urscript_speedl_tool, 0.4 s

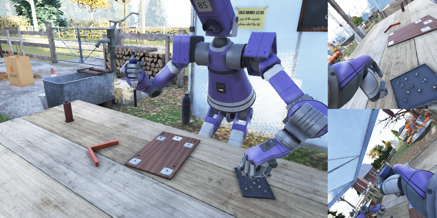R -78 170 945, 82 -9 -57, -57 -8 -82, 0, tips 35 66 101, 20 38 67, 5 37 67, -9 34 61. L 268 426 551, 0 100 1, 100 0 0, 5, tips 18 -33 106, 18 -61 108, 6 -44 74, -10 -40 66. Base. Camera 498, 0 35 94, 100 0 0

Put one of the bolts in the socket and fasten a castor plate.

speedl(in_tool([0.000, 0.000, 0.000, 0.00, 0.00, 0.00]), a=5) # right
rq_move(255) # right
set_thumb([-0.003, 0.000, 0.001]) # right
set_index([0.002, -0.002, -0.002]) # right
set_middle([0.000, 0.000, 0.000]) # right
set_ring([-0.004, 0.000, 0.000]) # right
speedl(in_tool([-0.004, 0.008, 0.000, 0.00, 0.00, 0.00]), a=5) # left
rq_move(242) # left
set_thumb([0.000, 0.000, 0.000]) # left
set_index([0.000, 0.000, 0.000]) # left
set_middle([0.000, 0.000, 0.000]) # left
set_ring([0.000, 0.000, 0.000]) # left
set_base([0.000, 0.000, 0.000])
